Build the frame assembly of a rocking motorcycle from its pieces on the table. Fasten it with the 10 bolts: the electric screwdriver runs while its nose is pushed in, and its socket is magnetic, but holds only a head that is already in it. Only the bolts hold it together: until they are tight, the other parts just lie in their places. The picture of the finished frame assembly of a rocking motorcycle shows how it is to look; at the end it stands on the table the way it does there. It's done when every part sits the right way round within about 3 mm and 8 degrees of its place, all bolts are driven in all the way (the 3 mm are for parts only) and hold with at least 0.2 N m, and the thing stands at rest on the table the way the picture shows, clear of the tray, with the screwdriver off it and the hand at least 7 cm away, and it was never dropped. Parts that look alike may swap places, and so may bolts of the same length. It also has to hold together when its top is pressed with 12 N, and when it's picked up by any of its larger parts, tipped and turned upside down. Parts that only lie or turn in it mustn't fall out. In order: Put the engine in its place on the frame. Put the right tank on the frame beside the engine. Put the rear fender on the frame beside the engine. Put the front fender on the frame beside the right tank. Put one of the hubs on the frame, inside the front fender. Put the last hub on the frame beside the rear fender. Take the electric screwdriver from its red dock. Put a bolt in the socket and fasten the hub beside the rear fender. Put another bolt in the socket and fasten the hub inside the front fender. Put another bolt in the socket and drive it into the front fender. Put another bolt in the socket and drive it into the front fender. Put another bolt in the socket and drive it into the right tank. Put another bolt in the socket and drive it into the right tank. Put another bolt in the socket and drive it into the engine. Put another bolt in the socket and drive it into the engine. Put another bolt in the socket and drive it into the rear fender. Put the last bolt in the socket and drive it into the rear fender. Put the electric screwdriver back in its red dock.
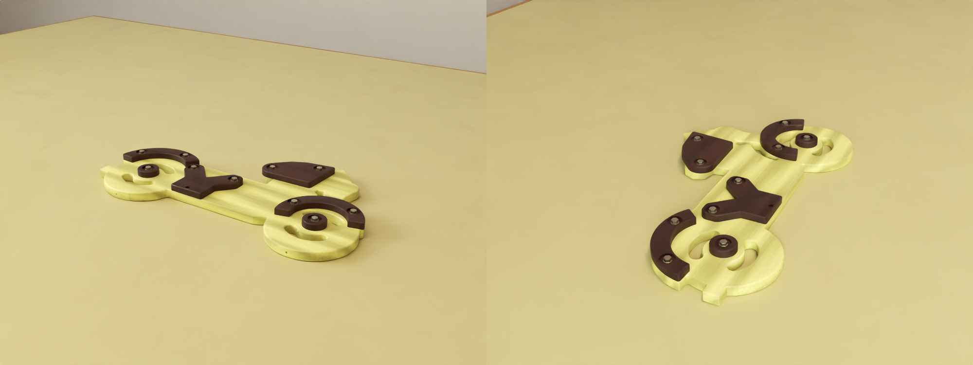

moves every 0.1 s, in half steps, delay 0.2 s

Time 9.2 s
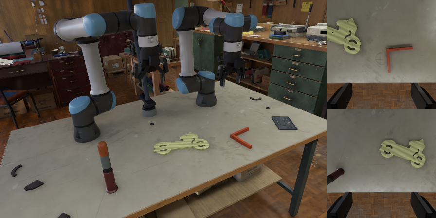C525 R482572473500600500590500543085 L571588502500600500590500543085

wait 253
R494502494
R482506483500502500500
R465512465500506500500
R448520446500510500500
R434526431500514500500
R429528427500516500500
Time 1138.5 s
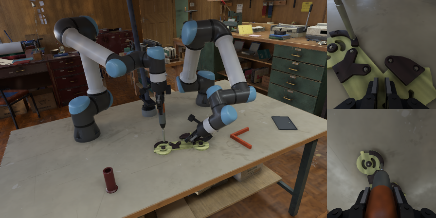C525 R488616499501600499509501600035 L519658497441569541557500582010

R501506502
R501506502
R498506501
R500508500
hold
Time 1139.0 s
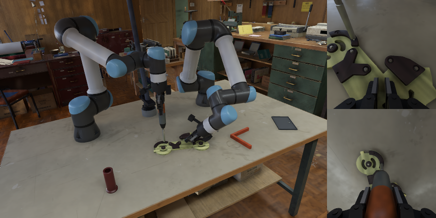C525 R488616499501600499509501600035 L519658497441569541557500582010

hold
hold
hold
hold
hold
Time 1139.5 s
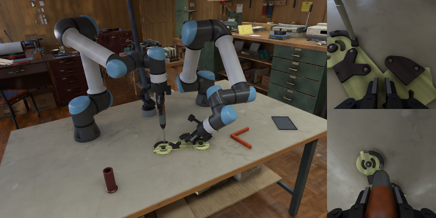C525 R488617499501600499509501600035 L519658497441569541557500582010

hold
R500506500
hold
hold
R498506501
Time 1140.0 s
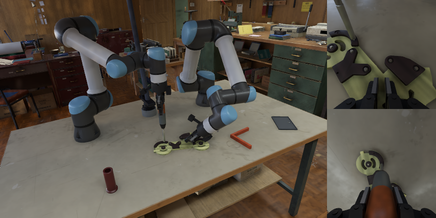C525 R488617499501600499509501600035 L519658497441569541557500582010

hold
R500506500
R500506500
hold
hold
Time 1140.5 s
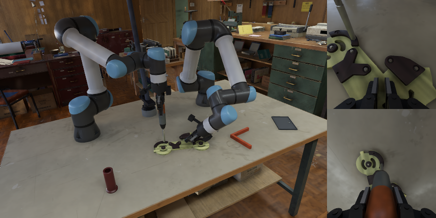C525 R488617499501600499509501600035 L519658497441569541557500582010

R500506500
hold
hold
hold
R500506500
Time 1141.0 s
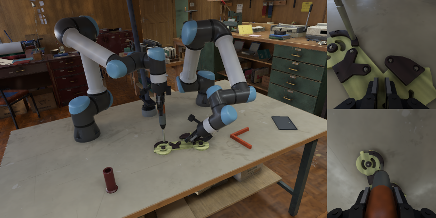C525 R488617499501600499509501600035 L519658497441569541557500582010

hold
hold
R498506501
hold
hold
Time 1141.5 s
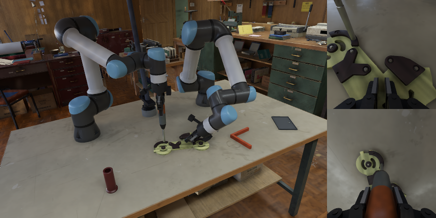C525 R488617499501600499509501600035 L519658497441569541557500582010

R500508500
hold
hold
hold
hold
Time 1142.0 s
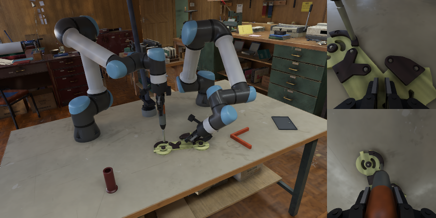C525 R488618499501600499509501600035 L519658497441569541557500582010

hold
hold
hold
hold
hold
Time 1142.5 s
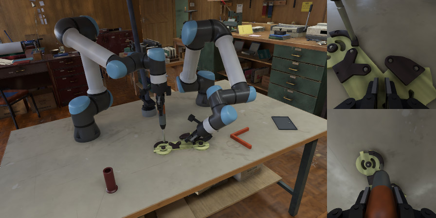C525 R488618499501600499509501600035 L519658497441569541557500582010

hold
hold
hold
hold
hold
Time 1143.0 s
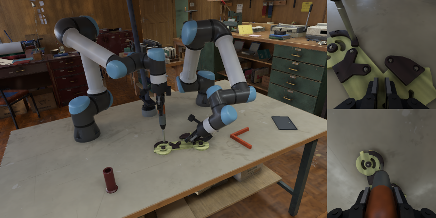C525 R488618499501600499509501600035 L519658497441569541557500582010

hold
hold
hold
hold
hold
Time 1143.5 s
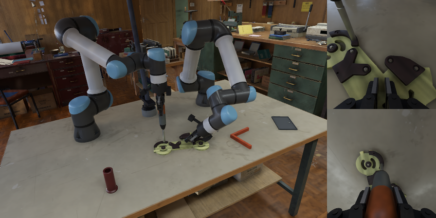C525 R488618499501600499509501600035 L519658497441569541557500582010

hold
hold
hold
R500500500
R500496500
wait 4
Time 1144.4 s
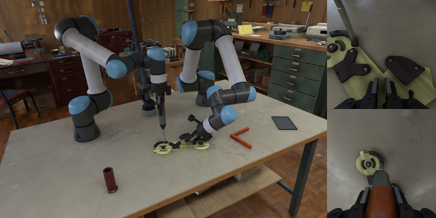C525 R488617499501600499509501600035 L519658497441569541557500582010

hold
hold
hold
R500498500
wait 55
R500496500
R500488500
R500478500
R500470500
R509464501500502500500 L501504502
R525454504500506500500 L501486502499498498500
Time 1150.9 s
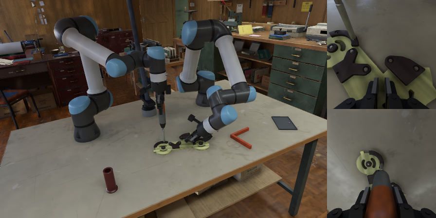C525 R488614499501600499509501600035 L519658497441569541557500582010

R542446507500508500500 L510464505503492495500
R558444510500510500500 L537444511508482491500
R565452510501510502500 L566442515511472490500
R558464508502508499500 L587456521513464487500
R544474506502506499500 L597476524514460485500
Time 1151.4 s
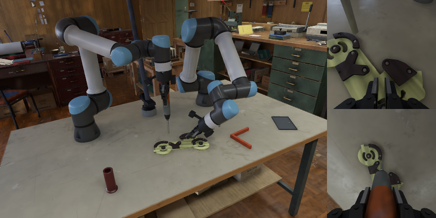C525 R498602501501600498516502599035 L525650498440570538549494587010

R531482504 L599488525518458483500
R518490502500502500500 L600496527518456483500
L598500528517454482500
R502496499 L602500527519452481500
L599500525521452480500
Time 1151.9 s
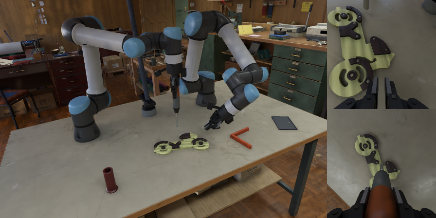C525 R507597502500600499520501598035 L548645504438574525514479597010

L599502525520450478500
L600502527520450478500
R500498500 L598502526520450478500
L599502525520448478500
L601502525520446478500
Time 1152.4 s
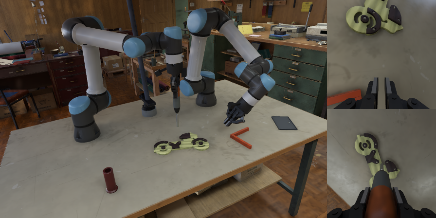C525 R507597502500600499520501598035 L578645512445583510460463584010

L602502527520446478500
L599502525520448478500
L599502525519448476500
L600502527521450476500
L602502527520450478500
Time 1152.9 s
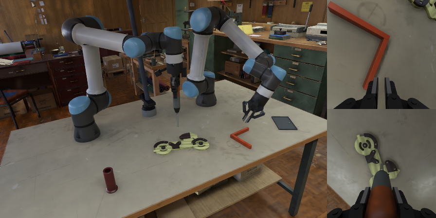C525 R507597502500600499520501598035 L605646519459591501419463546010

L604502526520450478500
L602504527519450481500
L603502529519452481500
L603502529519454481500
L603504529517458482500
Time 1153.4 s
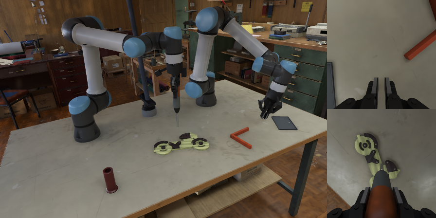C525 R507597502500600499520501598035 L633646527475597503403475497010

L603510529517460482500
L598514526516464484500
L586522522512470485500
L565528518509476489500
L539530510506484492500
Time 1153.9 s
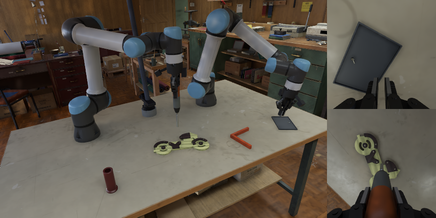C525 R507597502500600499520501598035 L660648534488599510409493459010

L520524504504492494500
L506512500
hold
L499500498
hold
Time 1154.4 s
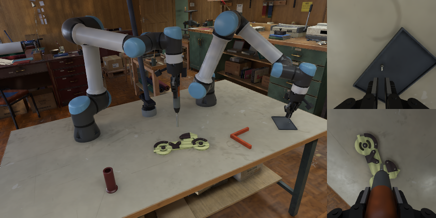C525 R507597502500600499520501598035 L667654536491599513414499449010

hold
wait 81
L500502500
L500508500
L500512500
L500512500
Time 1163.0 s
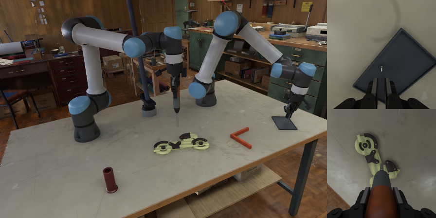C525 R507597502500600499520501598035 L667654536492599513414500449010

L500510500
L500512500500498500500
L500512500
L500512500
L499512498
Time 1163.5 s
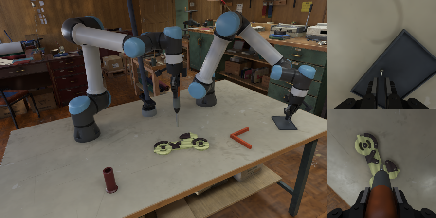C525 R507597502500600499520501598035 L667658536491599513414500449010

L499512498
L500508500
L500506500
L500506500
hold
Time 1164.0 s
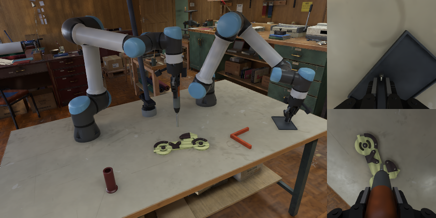C525 R507597502500600499520501598035 L667660536492599513414500449010

L500506500
hold
L500500500
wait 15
L500500500500500500490
hold
hold
hold
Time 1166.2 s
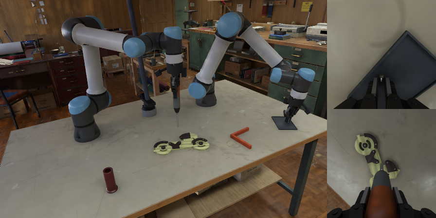C525 R507597502500600499520501598035 L667660536492599513414500449002

hold
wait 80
L500492500500502500500
L498474501499504503500
L485452494498512507500
L465436489496524512500
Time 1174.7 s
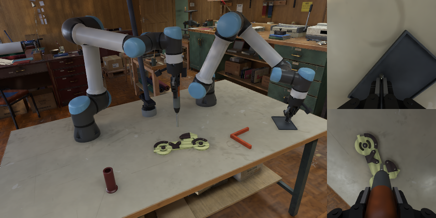C525 R507597502500600499520501598035 L667658536491599513413499450002

L439438483493534517500
L416454476491540522500
L404476471489544525500
L399488471487546525500
L400496473486546528500
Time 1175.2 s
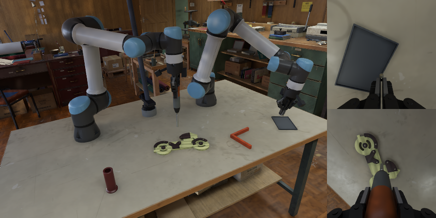C525 R507597502500600499520501598035 L652645532481598511404485476002

L400498473484548529500
L400502473485548530500
L400504473482548529500
L399506471481548532500
L401504470479548532500
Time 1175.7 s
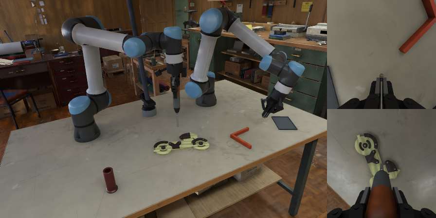C525 R507597502500600499520501598035 L625645524463592511410461521002

L404502471479548532500
L404502471477546533500
L402504472477544533500
L402502472476544534500
L402502472476542534500
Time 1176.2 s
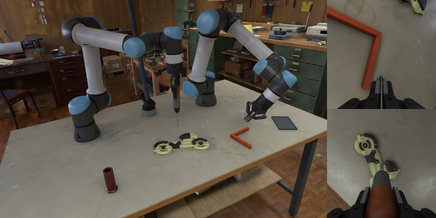C525 R507597502500600499520501598035 L596645516442580517447447567002

L399502471476540536500
L399504471476538536500
L399504471476534536500
L399504471476532534500
L400506473476530534500
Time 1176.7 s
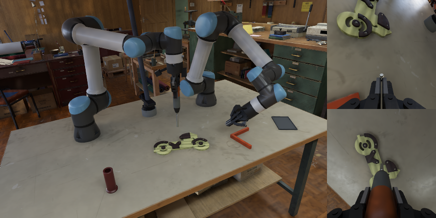C525 R507597502500600499520501598035 L572646510429566525488454588002

L399506471477526533500
L400506473479524532500
L398504473479522530500
L396504474478518529500
L395504477479516526500
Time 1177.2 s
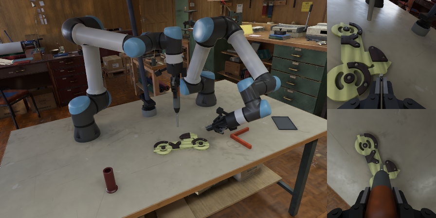C525 R507597502500600499520501598035 L542647502419547534526477594002

L394504485483514525500
L403502493486512522500
L418502502489508517500
L439502508493504511500
L461502509
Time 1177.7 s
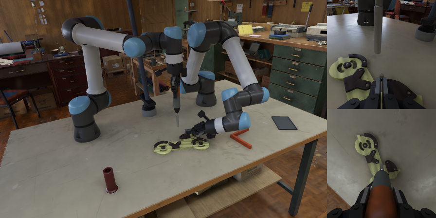C525 R507597502500600499520501598035 L516647499415536539541497591002

L481502506499500503500
L492500503
L498500501
hold
hold
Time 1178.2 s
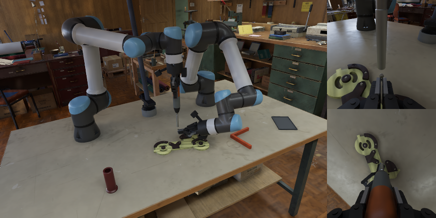C525 R507597502500600499520501598035 L510648500415534539541500591002

hold
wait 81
R500502500500490500500
R500508500500480500500
R502512499500474500500
R502512499500474500500
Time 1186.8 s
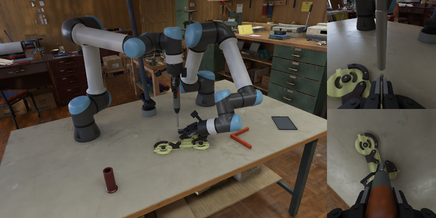C525 R507598502500600499513501599035 L510648500415534539542500591002

R500508500500474500500
R500504500500474500500
R500502500500474500500
R500504500500472500500
R500502500500470500500
